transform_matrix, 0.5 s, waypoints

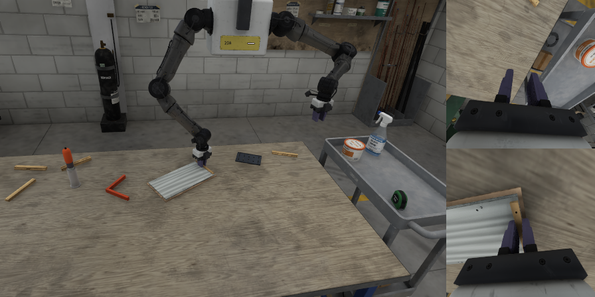R 290 -211 27, -1 0 -100, -53 85 0, 10. L 381 369 337, 0 0 -100, -18 98 0, 28. Base. Camera 1577 -407 969, -82 20 -54, 19 98 6
right matrix: -0.850 -0.527 -0.008 0.290 -0.527 0.850 -0.003 -0.211 0.008 0.001 -1.000 0.027; gripper: 0.010
left matrix: -0.984 -0.179 0.002 0.381 -0.179 0.984 -0.001 0.369 -0.001 -0.001 -1.000 0.337; gripper: 0.028
base: 0.000 0.000 0.000

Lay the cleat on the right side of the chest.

right matrix: -0.849 -0.528 -0.003 0.290 -0.528 0.849 -0.004 -0.211 0.004 -0.002 -1.000 0.027; gripper: 0.028
